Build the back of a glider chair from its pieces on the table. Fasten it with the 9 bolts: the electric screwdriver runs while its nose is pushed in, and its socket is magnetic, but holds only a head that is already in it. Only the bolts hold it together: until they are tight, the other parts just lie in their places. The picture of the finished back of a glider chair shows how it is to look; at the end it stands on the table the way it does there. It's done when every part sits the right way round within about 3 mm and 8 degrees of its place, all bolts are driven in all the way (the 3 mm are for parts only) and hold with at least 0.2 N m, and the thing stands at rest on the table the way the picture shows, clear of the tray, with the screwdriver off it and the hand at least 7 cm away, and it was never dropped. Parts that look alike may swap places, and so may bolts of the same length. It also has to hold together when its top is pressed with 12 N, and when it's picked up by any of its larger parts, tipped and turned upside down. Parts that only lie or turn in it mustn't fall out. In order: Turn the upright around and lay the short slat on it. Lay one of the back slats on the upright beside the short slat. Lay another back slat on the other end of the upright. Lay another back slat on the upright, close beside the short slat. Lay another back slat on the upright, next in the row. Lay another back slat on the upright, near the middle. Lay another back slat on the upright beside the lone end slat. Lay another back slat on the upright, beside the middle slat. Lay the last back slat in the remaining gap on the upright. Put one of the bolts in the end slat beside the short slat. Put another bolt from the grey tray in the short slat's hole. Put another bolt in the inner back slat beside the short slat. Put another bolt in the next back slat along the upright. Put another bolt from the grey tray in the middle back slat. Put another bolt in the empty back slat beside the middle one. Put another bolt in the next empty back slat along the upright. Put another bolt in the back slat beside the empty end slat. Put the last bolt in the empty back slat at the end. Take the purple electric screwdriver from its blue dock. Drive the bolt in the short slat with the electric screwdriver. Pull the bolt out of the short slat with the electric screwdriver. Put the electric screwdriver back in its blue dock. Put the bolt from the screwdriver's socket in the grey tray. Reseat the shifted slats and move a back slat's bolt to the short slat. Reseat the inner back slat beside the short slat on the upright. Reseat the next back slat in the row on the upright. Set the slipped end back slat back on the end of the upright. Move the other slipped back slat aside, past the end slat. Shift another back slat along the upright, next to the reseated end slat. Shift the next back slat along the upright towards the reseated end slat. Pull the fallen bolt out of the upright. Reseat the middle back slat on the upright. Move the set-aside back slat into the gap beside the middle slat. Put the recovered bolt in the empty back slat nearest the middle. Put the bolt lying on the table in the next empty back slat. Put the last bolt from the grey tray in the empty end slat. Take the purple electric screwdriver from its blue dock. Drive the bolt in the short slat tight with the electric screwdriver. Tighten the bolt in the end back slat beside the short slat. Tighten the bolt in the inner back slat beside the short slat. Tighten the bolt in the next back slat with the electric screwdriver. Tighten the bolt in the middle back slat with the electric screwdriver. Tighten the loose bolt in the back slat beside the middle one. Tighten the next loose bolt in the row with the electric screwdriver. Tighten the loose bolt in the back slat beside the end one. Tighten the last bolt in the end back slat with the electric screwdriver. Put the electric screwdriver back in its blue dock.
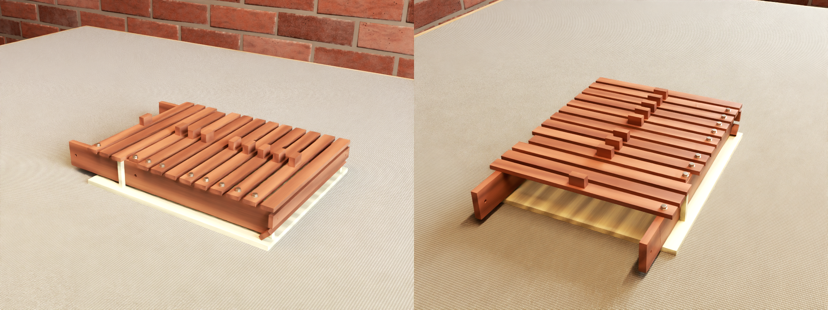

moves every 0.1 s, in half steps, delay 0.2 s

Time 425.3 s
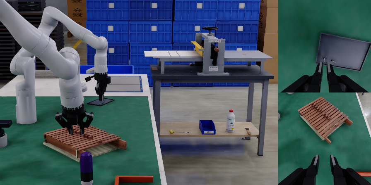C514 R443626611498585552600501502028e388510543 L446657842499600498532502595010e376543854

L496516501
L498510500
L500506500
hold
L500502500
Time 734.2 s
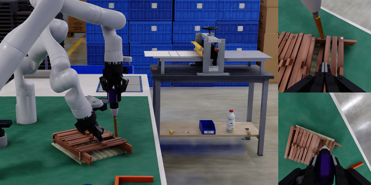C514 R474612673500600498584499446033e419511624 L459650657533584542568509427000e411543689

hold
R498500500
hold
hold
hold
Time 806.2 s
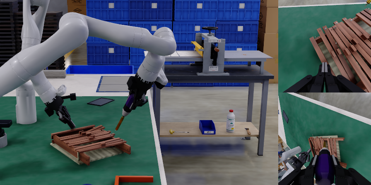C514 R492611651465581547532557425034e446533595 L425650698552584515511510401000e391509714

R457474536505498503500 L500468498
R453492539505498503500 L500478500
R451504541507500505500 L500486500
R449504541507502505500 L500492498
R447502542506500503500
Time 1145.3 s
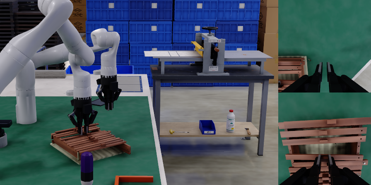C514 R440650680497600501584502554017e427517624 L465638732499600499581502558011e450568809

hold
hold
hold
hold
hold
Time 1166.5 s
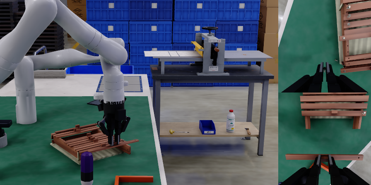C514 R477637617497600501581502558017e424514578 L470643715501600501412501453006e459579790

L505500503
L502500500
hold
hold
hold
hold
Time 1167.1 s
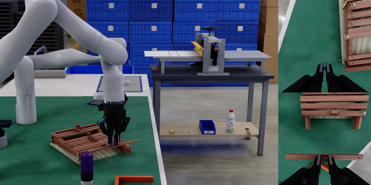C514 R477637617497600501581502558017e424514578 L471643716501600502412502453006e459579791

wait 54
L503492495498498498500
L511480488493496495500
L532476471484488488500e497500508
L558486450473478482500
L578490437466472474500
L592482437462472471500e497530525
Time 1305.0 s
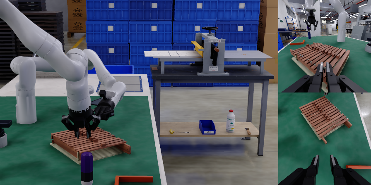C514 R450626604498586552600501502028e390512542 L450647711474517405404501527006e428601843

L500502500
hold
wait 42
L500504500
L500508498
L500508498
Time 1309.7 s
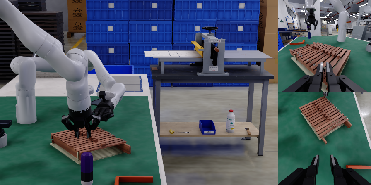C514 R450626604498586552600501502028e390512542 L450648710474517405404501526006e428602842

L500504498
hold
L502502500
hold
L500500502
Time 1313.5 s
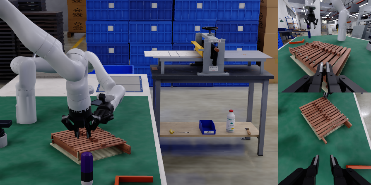C514 R450626604498586552600501502028e390512542 L450651710474517405404501526006e428604842

hold
hold
hold
hold
hold
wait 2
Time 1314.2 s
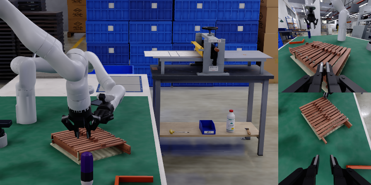C514 R450626604498586552600501502028e390512542 L450651710474517405404501526006e428604842

hold
hold
hold
hold
hold
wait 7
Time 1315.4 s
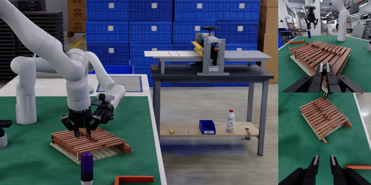C514 R450626604498586552600501502028e390512542 L450651710474517405404501526006e428604842

hold
hold
hold
hold
hold
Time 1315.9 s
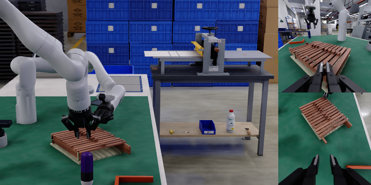C514 R450626604498586552600501502028e390512542 L450651710474517405404501526006e428604842

hold
hold
hold
hold
hold
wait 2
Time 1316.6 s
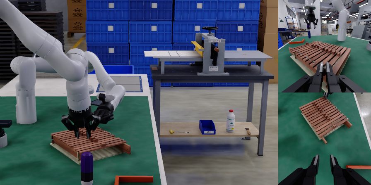C514 R450626604498586552600501502028e390512542 L450651710474517405404501526006e428604842

hold
hold
hold
hold
hold
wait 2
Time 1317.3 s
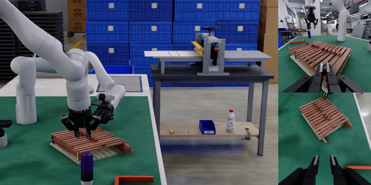C514 R450626604498586552600501502028e390512542 L450651710474517405404501526006e428604842

hold
hold
hold
hold
hold
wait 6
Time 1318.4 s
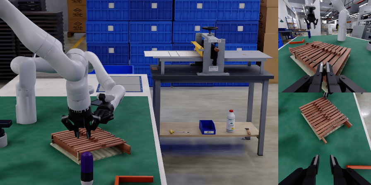C514 R450626604498586552600501502028e390512542 L450651710474517405404501526006e428604842

hold
hold
hold
hold
hold
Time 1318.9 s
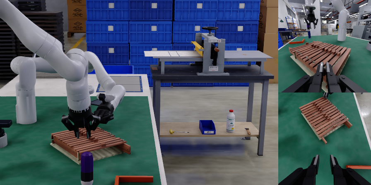C514 R450626604498586552600501502028e390512542 L450651710474517405404501526006e428604842

hold
hold
hold
hold
hold
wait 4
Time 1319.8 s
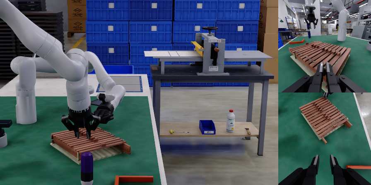C514 R450626604498586552600501502028e390512542 L450651710474517405404501526006e428604842

hold
hold
hold
hold
hold
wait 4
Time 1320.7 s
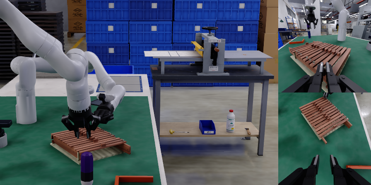C514 R450626604498586552600501502028e390512542 L450651710474517405404501526006e428604842

hold
hold
hold
hold
hold
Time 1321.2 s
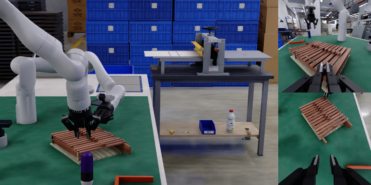C514 R450626604498586552600501502028e390512542 L450651710474517405404501526006e428604842

hold
hold
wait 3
L500500500500500500505
hold
hold
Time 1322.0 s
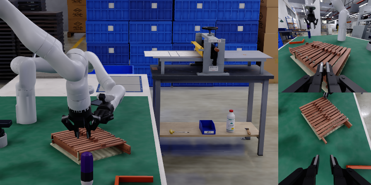C514 R450626604498586552600501502028e390512542 L450651710474517405404501526006e428604842

hold
R500500500500500500532
R500486498 L503492510
R502468498 L507478523
R504450487496506501500 L517462506503496504500
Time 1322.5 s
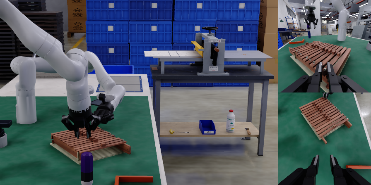C514 R450626604498586552600501502028e390512542 L450651710474517405404501526012e428604842

R504440473492516501500 L521452465508490511489
R507432451486526500500 L520450427513484518500
R509428436484532502500 L524456412517478522500
R514436423482534504500 L519462406517476522500
R513454417483532506500 L515466407519474522500
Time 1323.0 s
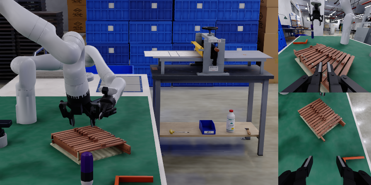C514 R451613598503589546600501491060e380503552 L454641705480520404402493519011e431594840

R514468415485530506500 L512470410519474522500
R516478411485528506500 L510476410521472519500
R516486411485528506500 L508482414523470519500
R514494411485528506500 L503488419523470519500
R512500413485528508500 L502496425523470517500
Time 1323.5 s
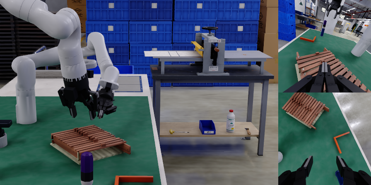C514 R454601579510594532593502464060e372497563 L458633683493533406404473498000e442573823

R514502409485530510500 L500504427525468517500
R515502401485532510500 L498508428528464514500
R514504399485532510500 L493516434530462512500
R513504403486532512500 L493522447530460510500e474398342
R513504415488528512500 L495524462529462508500
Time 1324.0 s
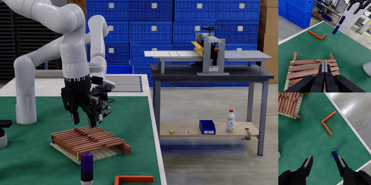C514 R458600552509598515578502438060e378498561 L459632660513555418416461461000e448548793

R509506434491520509500 L494522473527466502500
R507508451493516507500 L497520480522468501500
R507510465495512505500 L494520489522468499500
R507512479496508503500 L495516495524468497500e427448379
R505514491496504503500 L494516501523468495500e419456380
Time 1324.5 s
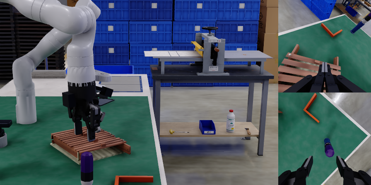C514 R460601532503600505563502422060e387503555 L457637650530572438435468431000e438526756

R503510495 L497514508523464491500
R502506500 L494510517524460487500
R500502500500500500500 L490506528526460482500e429494395
L489498536524460481500e419496396
L490494542521462477500
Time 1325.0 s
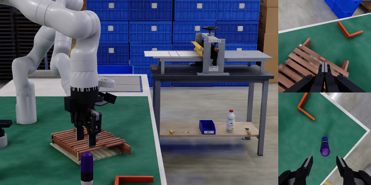C514 R462603528501600502558502419060e390505554 L456641651551580469462488408000e421518728

L489494540519466475500
L490508530514476482500
L496514515509488489500
L501514508
L500508502
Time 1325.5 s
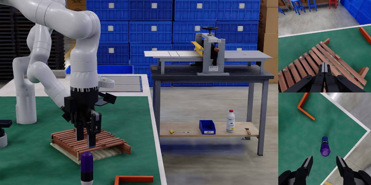C514 R461604528500600503558502419060e390505554 L453641660570571499491508401000e406520708

hold
hold
hold
hold
hold
hold
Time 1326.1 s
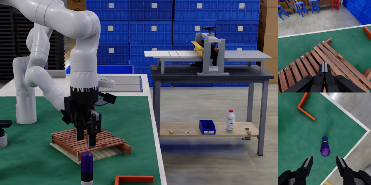C514 R461603528501600503558502419060e390505554 L454643661571570502493510401000e406522705

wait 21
R500502500
R500510500500490500500
R500522500500478500500
R500536500500466500500e499512476
R502542500500458500500
R502538498500464500500
R502532498500474500500
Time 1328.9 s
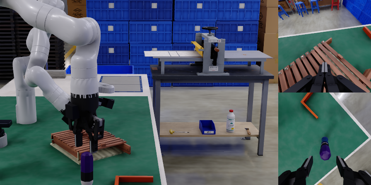C514 R462609528500600503573502431060e390506551 L454643661571570502493510401000e406522705

R499540496500486500500
R500552500
R498548502
R500532502
R502520500
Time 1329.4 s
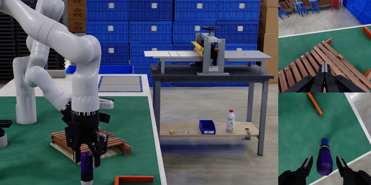C514 R462621528499600503583502445060e392510545 L454643661571570502493510401000e406522705

R500512500500500500460
R500504500500500498460
R500500500500500498460
R500498498500500500460
R502498500500500500490
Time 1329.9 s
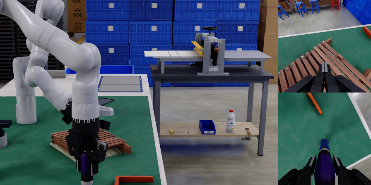C514 R462625528500600503583502444034e393511544 L454643661571570502493510401000e406522705

R500498500500500500490
R500498500500500500490
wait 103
L498496498500500502536
L497484496
L497476490499504504500
L494482485500512512500
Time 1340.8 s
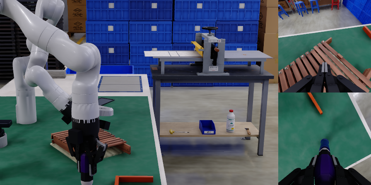C514 R462625528500600503583502445034e393511544 L453643661571570502493510401000e406522705

L491488477500520518500
L488492471501522522500
L487494467503522522500
L488498469503522522500
L485502468503522522500
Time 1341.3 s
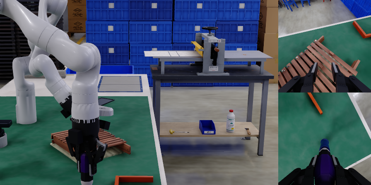C514 R462625528500600503583502445034e393511544 L451638655561579494478509403036e408517714

L488502469505522522500e549518532
L487500467505524522500e565530531
L494500471507522519500e571540531
L499502480507522519500e571546531
L506506503509522521500e572548540
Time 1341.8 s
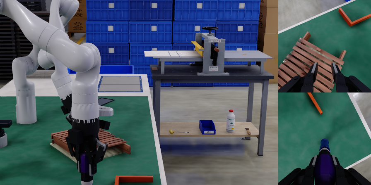C514 R462625528500600503583502445034e393511544 L447638646542590487456507410036e419520722

L513506522509522521500e567544549
L514508530509522519500
L515508532511522519500
L515506532513522518500
L514506530513522518500
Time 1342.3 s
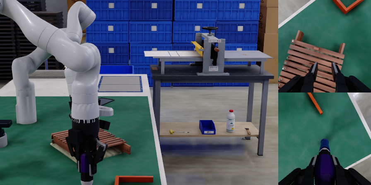C514 R462625528500600503583502445034e393511544 L449639649523597488438505422036e436531732

L512506531513522518500
L514506530514522516500
L512506527514520512500
L509504521512514511500
L506502511507508507500
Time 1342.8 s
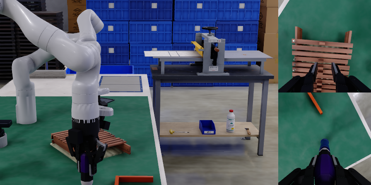C514 R462625528500600503583502445034e393511544 L453640657507600495423502436036e444540737

L503502506505504503500
hold
hold
hold
hold
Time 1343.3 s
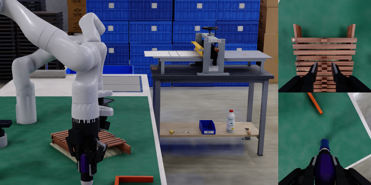C514 R462625528500600503583502445034e393511544 L454641660501600501419501442036e446544736

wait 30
L502512500
L502524500
L500536500
L500534498
L502530500500498500500
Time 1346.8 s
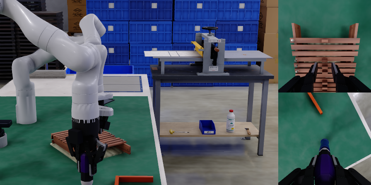C514 R462625528500600503583502445034e393511544 L454644660501600501419502442036e447545736

L502520500
L500512500
L498508500
hold
hold
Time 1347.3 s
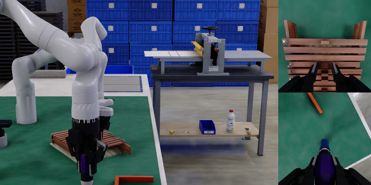C514 R462625528500600503583502445034e393511544 L455650660501600501419502441036e448548735

L500500502500500500476
hold
hold
hold
hold
hold
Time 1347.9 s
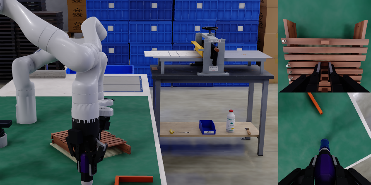C514 R462625528500600503583502445034e393511544 L455650660501600501419502441017e448548735

hold
hold
hold
hold
hold
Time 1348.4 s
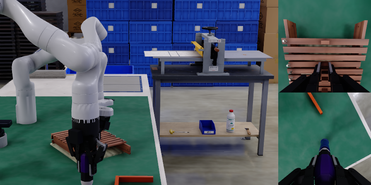C514 R462625528500600503583502445034e393511544 L455650660501600501419502441017e448548735

hold
hold
hold
hold
hold
hold
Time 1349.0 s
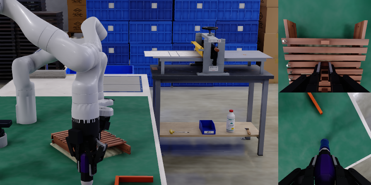C514 R462625528500600503583502445034e393511544 L455650660501600501419502441017e448548735

hold
hold
hold
hold
hold
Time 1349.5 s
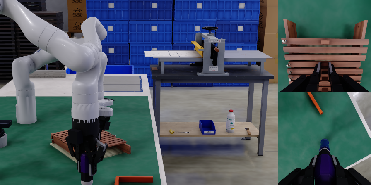C514 R462625528500600503583502445034e393511544 L455650660501600501419502441017e448548735

hold
hold
hold
hold
hold
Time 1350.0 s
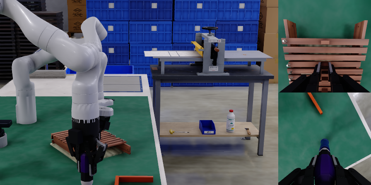C514 R462625528500600503583502445034e393511544 L455650660501600501419502441017e448548735

L498500500500502500500
hold
hold
hold
L500500500
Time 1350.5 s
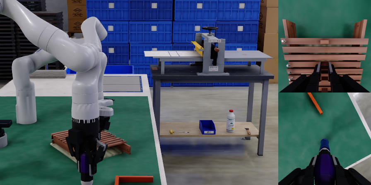C514 R462625528500600503583502445034e393511544 L454650660501600501419502442017e448548735

hold
hold
hold
hold
hold
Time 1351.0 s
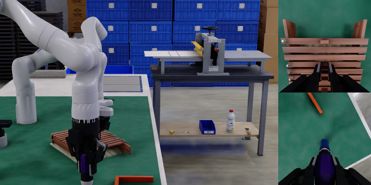C514 R462625528500600503583502445034e393511544 L454650660501600501419502442017e448548735

hold
hold
hold
hold
hold
